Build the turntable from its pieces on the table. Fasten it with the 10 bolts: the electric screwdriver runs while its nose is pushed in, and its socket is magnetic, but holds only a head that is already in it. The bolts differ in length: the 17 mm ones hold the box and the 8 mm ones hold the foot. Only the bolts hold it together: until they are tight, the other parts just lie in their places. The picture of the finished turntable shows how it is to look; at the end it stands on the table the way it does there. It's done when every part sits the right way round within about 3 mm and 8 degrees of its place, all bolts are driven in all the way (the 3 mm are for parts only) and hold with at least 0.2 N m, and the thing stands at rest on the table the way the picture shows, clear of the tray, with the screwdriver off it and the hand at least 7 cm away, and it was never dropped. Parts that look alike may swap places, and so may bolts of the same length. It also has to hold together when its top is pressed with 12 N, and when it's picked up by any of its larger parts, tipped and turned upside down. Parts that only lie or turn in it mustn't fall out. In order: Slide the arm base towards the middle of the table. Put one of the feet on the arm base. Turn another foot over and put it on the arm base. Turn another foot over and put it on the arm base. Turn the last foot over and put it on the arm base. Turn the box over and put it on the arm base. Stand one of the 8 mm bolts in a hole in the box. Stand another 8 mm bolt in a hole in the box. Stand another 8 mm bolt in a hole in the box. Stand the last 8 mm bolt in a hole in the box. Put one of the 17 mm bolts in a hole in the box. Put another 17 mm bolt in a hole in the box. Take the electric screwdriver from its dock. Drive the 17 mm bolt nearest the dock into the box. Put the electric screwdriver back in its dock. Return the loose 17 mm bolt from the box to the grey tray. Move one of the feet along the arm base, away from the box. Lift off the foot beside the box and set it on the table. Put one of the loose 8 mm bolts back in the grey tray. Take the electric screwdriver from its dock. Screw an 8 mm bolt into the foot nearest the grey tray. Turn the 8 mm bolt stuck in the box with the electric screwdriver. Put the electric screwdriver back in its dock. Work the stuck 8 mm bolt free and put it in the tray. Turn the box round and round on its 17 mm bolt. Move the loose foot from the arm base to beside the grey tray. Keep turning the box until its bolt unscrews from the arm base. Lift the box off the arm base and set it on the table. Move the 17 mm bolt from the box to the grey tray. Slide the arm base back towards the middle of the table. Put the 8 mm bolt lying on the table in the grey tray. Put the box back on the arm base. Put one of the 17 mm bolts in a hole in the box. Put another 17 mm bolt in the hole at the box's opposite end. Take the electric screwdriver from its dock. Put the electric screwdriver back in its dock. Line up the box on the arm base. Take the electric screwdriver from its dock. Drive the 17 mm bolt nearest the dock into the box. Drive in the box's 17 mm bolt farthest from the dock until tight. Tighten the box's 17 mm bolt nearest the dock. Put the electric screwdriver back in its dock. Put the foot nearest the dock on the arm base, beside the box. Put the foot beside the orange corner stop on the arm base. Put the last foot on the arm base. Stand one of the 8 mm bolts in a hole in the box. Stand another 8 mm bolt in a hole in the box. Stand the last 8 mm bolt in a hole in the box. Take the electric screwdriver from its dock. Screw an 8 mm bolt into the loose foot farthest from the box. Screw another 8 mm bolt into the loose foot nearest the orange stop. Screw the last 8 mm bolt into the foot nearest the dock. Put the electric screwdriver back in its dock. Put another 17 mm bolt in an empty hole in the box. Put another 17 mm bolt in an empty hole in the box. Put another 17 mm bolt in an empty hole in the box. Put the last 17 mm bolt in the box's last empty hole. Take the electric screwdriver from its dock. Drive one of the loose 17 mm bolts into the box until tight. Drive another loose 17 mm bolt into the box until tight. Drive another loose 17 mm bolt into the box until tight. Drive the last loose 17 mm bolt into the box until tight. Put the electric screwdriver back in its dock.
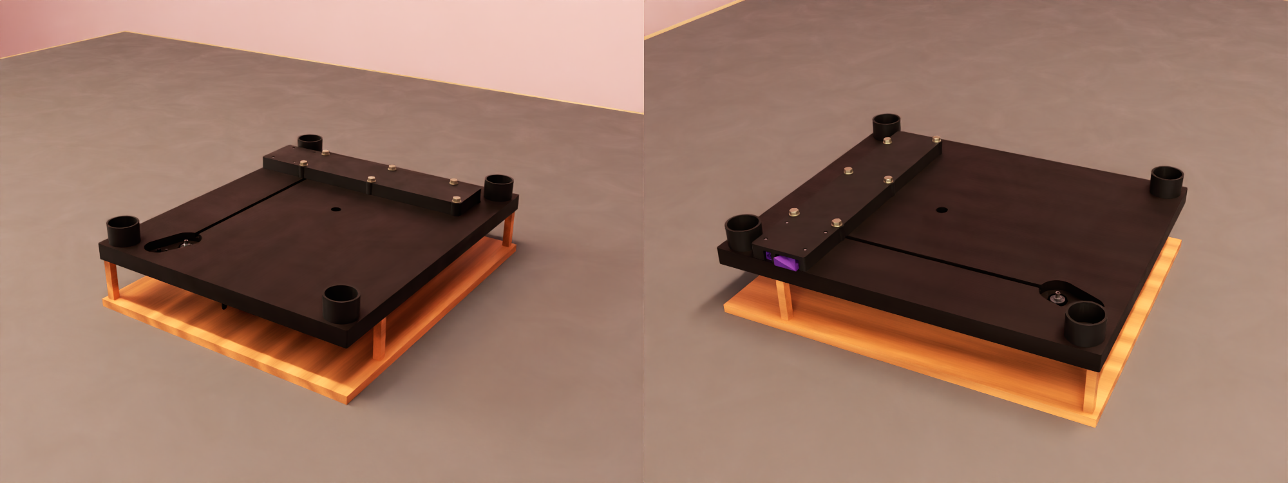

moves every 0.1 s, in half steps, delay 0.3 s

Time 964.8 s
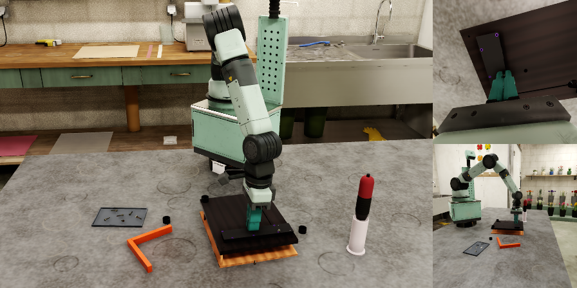C524 R529665480493600499480499598006e510543527

hold
hold
hold
hold
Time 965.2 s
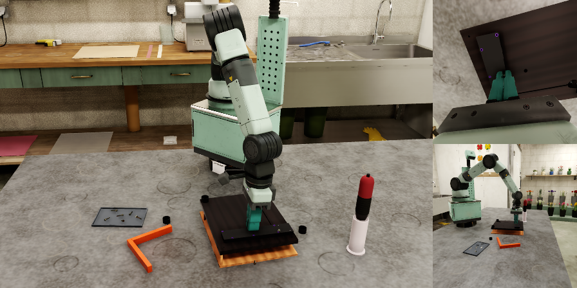C524 R529665480493600499480499598006e510543527

hold
hold
hold
hold
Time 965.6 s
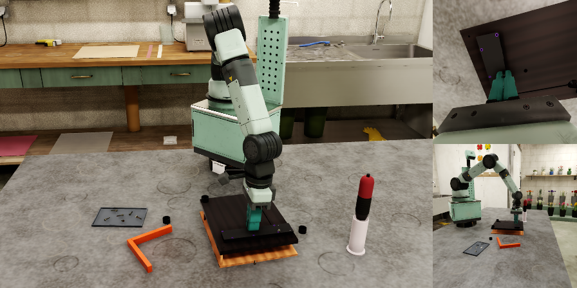C524 R529665480493600499480499598006e510542527

hold
hold
hold
hold
hold
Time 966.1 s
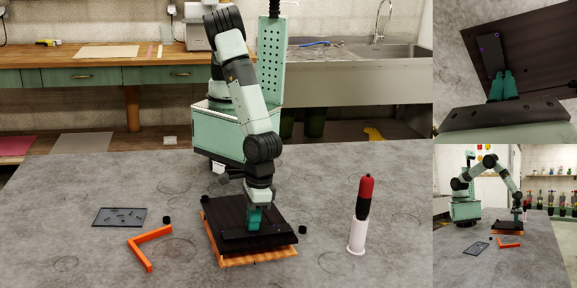C524 R529665480493600499480499598006e510543527

hold
hold
hold
hold
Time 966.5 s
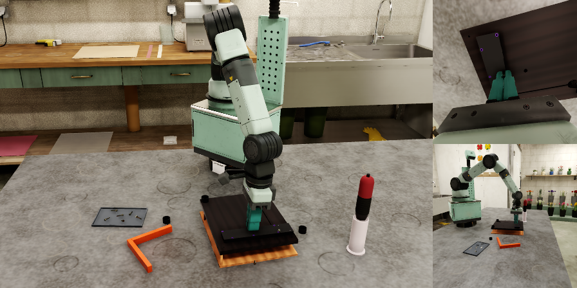C524 R529665480493600499480499598006e510543527

hold
hold
hold
hold
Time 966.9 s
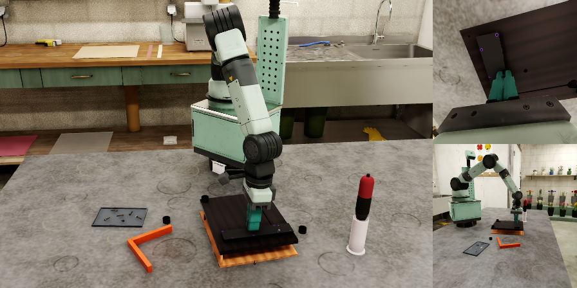C524 R529665480493600499480499598006e511542527

hold
hold
hold
hold
hold
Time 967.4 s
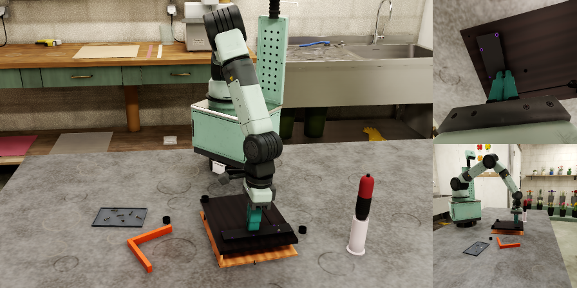C524 R529665480493600499480499598006e510542527

hold
hold
hold
hold
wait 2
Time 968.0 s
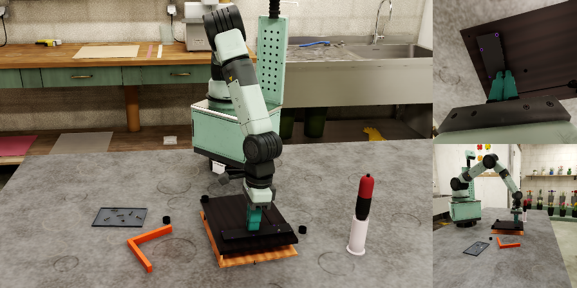C524 R529665480493600499480499598006e510542527

hold
hold
hold
hold
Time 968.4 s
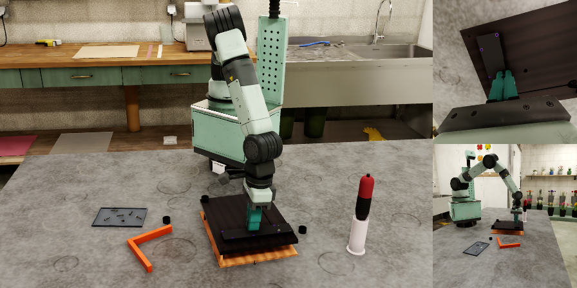C524 R529664480493600499480499598006e511542527

hold
hold
hold
hold
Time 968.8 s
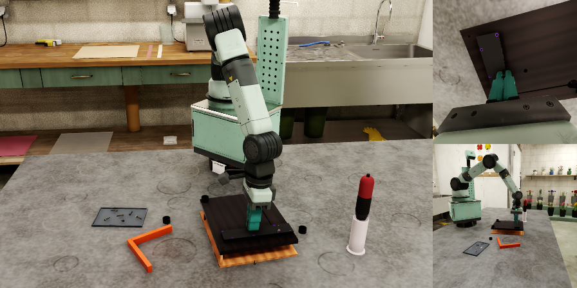C524 R529664480493600499480499598006e510542527

hold
hold
hold
hold
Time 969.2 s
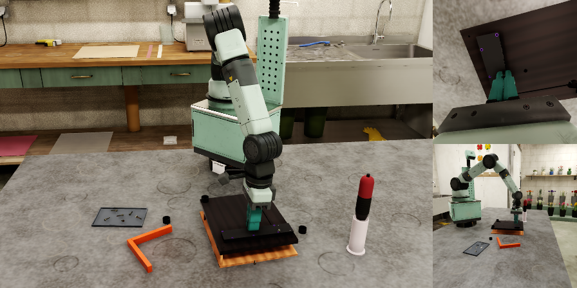C524 R529664480492600499480499598006e511542527

hold
hold
hold
hold
hold
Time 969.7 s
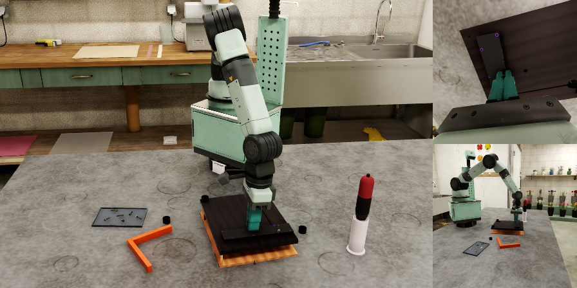C524 R529664480493600499480499598006e510542527

hold
hold
hold
hold
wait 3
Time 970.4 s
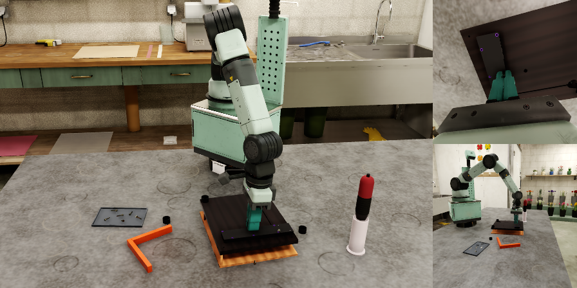C524 R529664480492600499480499598006e511542527

hold
hold
hold
hold
hold
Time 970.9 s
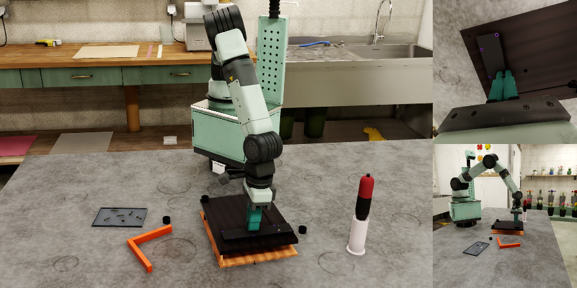C524 R529664480492600499480499598006e511542527

hold
hold
hold
hold
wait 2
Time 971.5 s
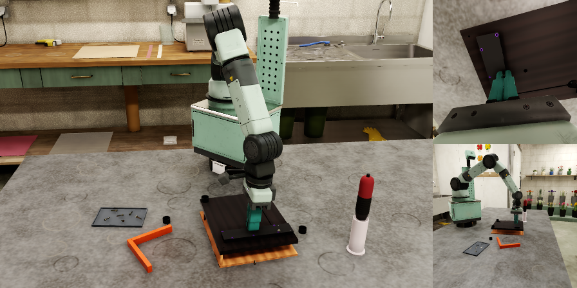C524 R529664480493600499480499598006e511542527

hold
hold
hold
hold
hold
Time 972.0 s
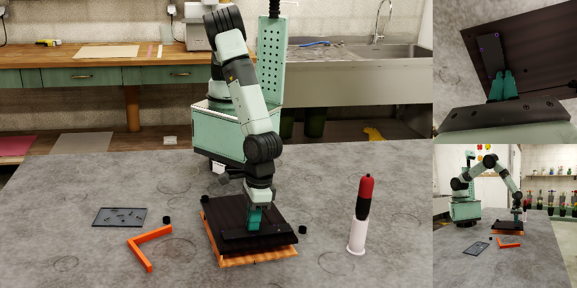C524 R529664480493600499480499598006e511542527

hold
hold
hold
hold
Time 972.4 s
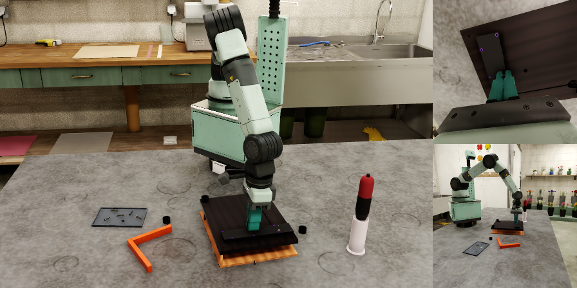C524 R529664480493600499480499598006e510542527

hold
hold
hold
hold
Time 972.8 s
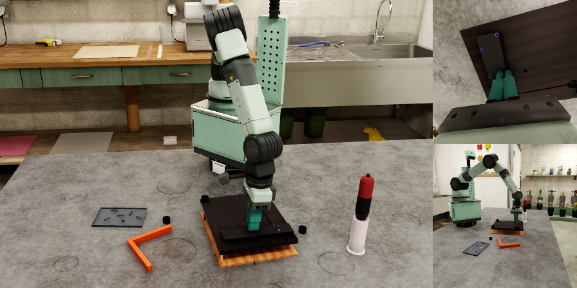C524 R529664480493600499480499598006e510542527

hold
hold
hold
hold
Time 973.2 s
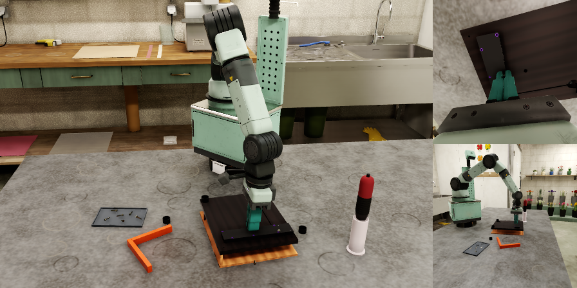C524 R529664480492600499480499598006e511542527

hold
hold
hold
hold
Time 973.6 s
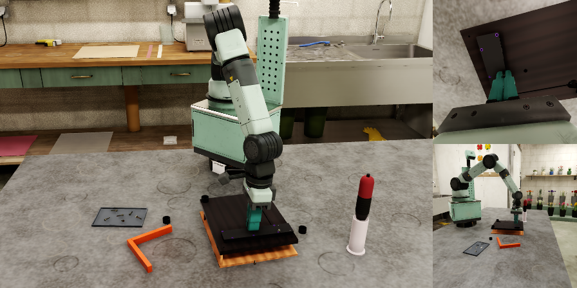C524 R529664480493600499480499598006e510542527

hold
hold
hold
hold
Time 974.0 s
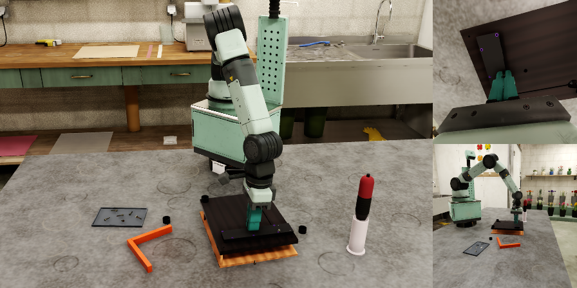C524 R529664480493600499480499598006e511542527

hold
hold
hold
hold
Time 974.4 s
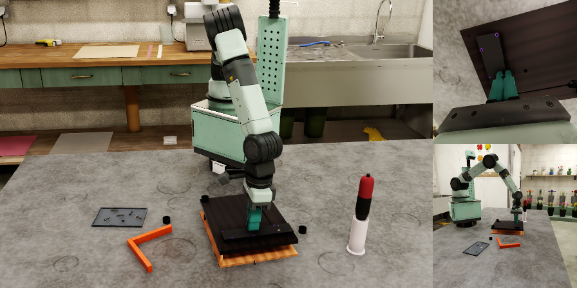C524 R529664480492600499480499598006e511542527

hold
hold
hold
hold
hold
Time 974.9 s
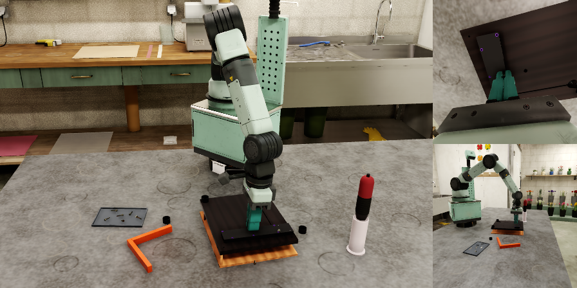C524 R529664480492600499480499598006e511542527

hold
hold
hold
hold
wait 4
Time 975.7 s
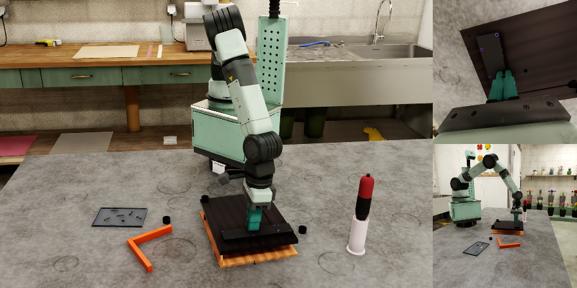C524 R529664480492600499480499598006e511542527

hold
hold
hold
hold
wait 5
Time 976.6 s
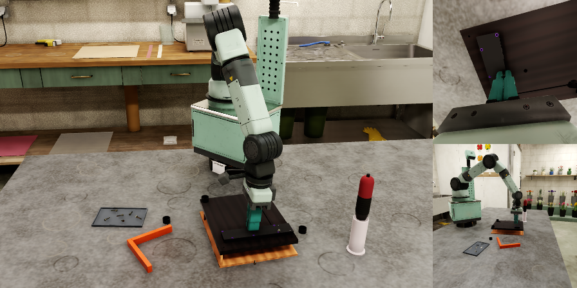C524 R529664480492600499480499598006e511542527

hold
hold
hold
hold
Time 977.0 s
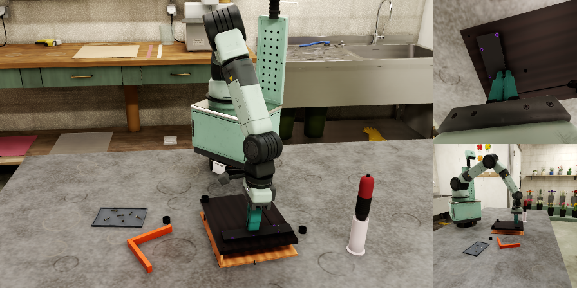C524 R529664480493600499480499598006e510542527

hold
hold
hold
hold
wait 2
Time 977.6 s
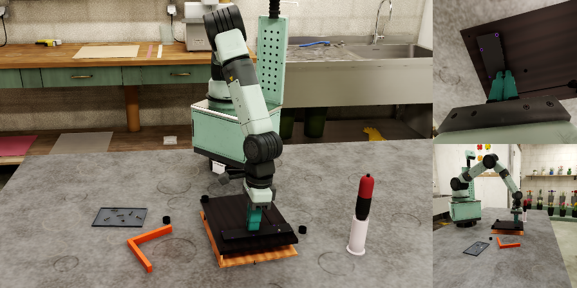C524 R529664480492600499480499598006e511542527

hold
hold
hold
hold
hold
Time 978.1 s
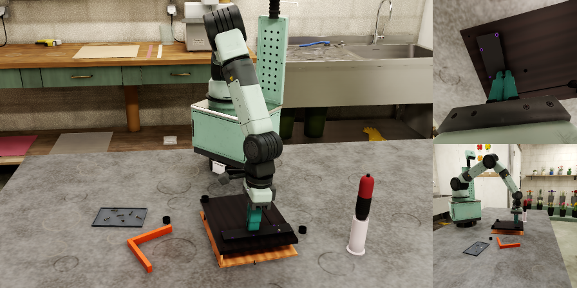C524 R529664480493600499480499598006e510543527

hold
hold
hold
hold
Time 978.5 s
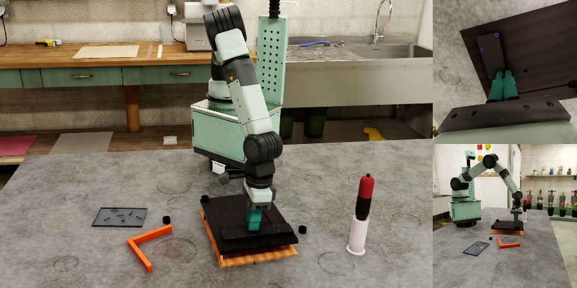C524 R529664480493600499480499598006e510542527

hold
hold
hold
hold
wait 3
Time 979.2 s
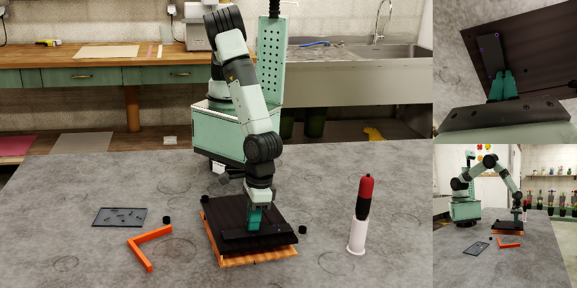C524 R529664480493600499480499598006e510542527

hold
hold
hold
hold
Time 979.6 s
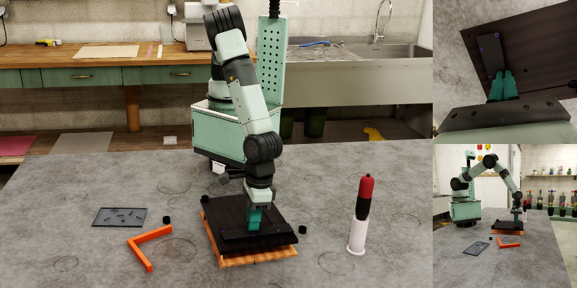C524 R529664480492600499480499598006e510542527

hold
hold
hold
hold
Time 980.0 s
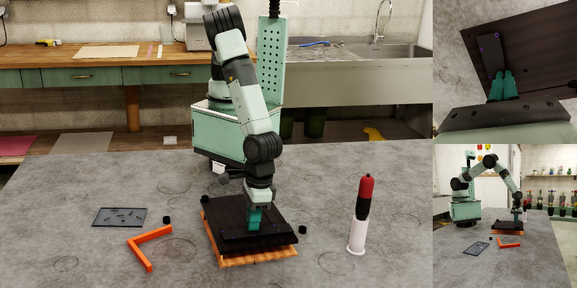C524 R529664480493600499480499598006e511542527

hold
hold
hold
hold
hold
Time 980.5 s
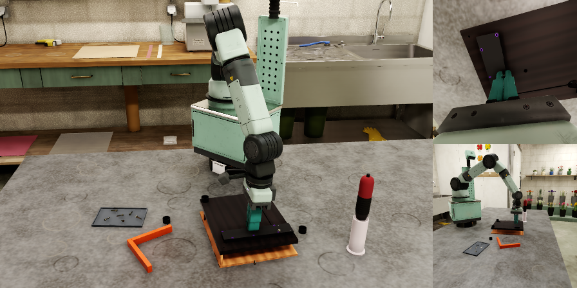C524 R529664480493600499480499598006e511542527

hold
hold
R498506501501500502500
R498506501499500503500
R498506501500500504500
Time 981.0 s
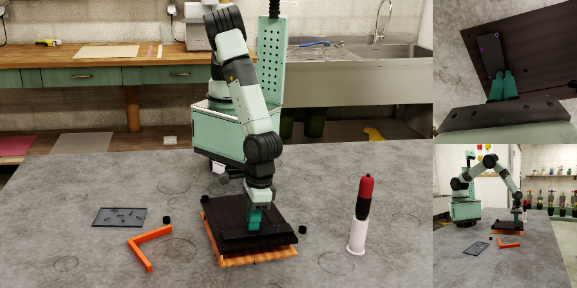C524 R529664480492600499480499598006e511542527

hold
hold
hold
hold
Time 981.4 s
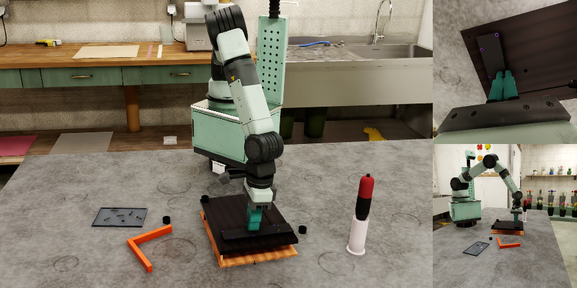C524 R529665480491600499480499598006e511542527

hold
hold
hold
hold
hold
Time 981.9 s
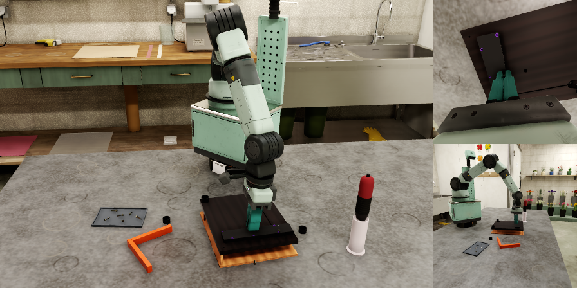C524 R529664480491600499480499598006e512542527

hold
hold
hold
hold
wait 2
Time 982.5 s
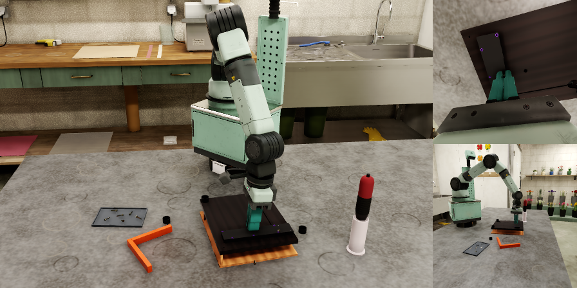C524 R529664480491600499480499598006e512542527

hold
hold
hold
hold
R498504501499500503500
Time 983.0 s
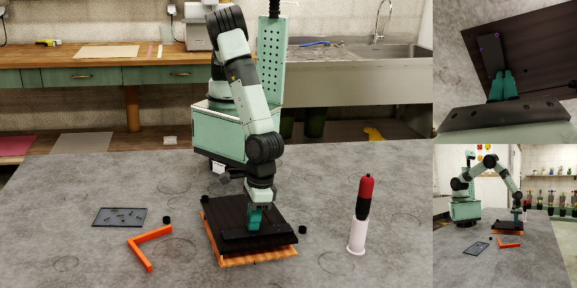C524 R529664480491600499480499598006e512542527

R498504501498500505500
hold
hold
hold
hold
